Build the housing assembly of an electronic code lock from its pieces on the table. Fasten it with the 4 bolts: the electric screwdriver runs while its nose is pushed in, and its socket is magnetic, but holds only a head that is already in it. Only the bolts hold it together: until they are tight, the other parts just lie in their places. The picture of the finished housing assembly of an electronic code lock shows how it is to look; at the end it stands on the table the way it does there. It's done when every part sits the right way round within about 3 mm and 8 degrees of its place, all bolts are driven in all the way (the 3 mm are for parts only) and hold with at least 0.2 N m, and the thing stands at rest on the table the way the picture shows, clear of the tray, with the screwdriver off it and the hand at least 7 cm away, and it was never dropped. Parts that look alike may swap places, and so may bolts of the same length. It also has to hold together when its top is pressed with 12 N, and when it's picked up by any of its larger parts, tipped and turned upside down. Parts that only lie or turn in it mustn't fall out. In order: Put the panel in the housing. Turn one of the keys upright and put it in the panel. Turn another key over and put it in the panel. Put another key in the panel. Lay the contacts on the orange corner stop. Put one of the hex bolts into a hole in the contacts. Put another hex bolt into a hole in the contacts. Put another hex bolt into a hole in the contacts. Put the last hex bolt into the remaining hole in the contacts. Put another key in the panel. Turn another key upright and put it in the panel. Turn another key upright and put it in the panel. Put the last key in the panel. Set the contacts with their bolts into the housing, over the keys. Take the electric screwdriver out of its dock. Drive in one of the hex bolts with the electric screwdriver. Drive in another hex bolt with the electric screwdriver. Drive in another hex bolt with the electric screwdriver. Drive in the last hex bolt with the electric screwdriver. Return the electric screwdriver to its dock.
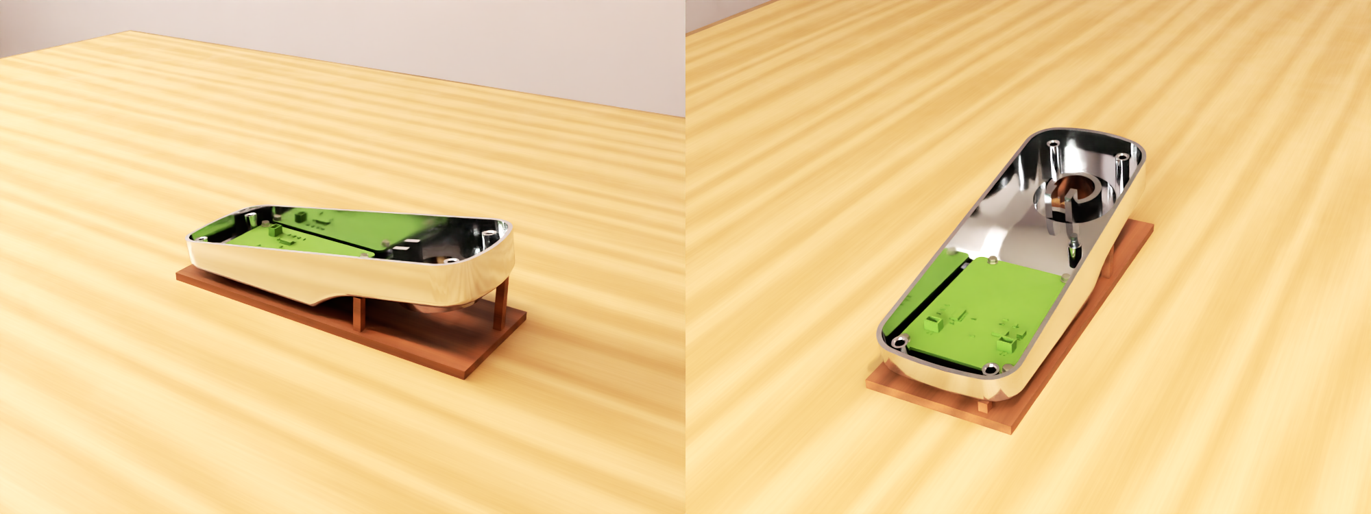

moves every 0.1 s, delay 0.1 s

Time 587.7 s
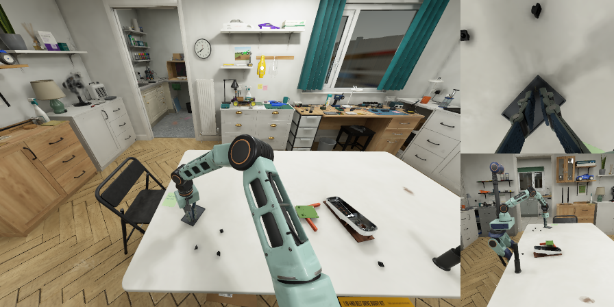C533 R447674369500600500416500446013e509555330 E501533

R499504500
R499503500
R500502500
hold
hold
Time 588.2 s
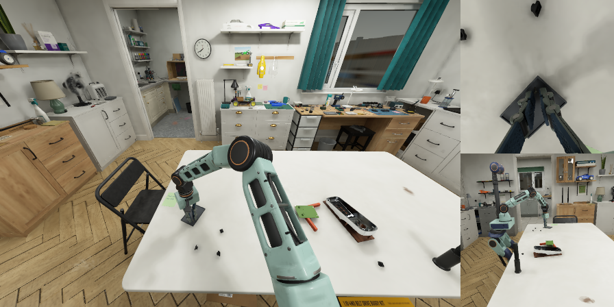C533 R446676369500600500416500446012e509556331 E501533

R500501500499500500494
R500501500500500500494
R500501500500500500490
hold
hold
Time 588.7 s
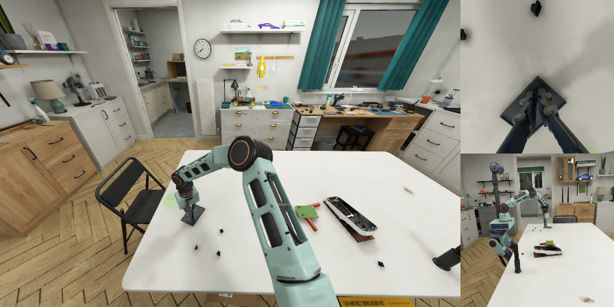C533 R446676369500600500416500446006e509556331 E501533

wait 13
R500498500
R500494500
R500485500
R500475500
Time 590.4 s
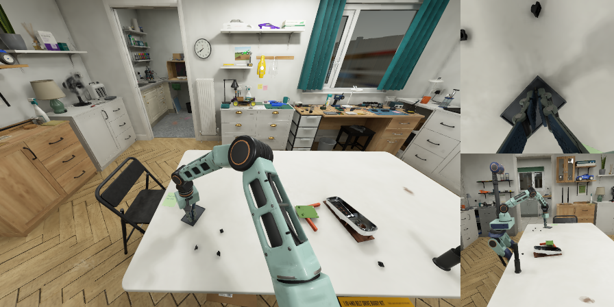C533 R446675369500600500416500446006e509556330 E501533

R500473500
R501480500
R501489500
R500496500
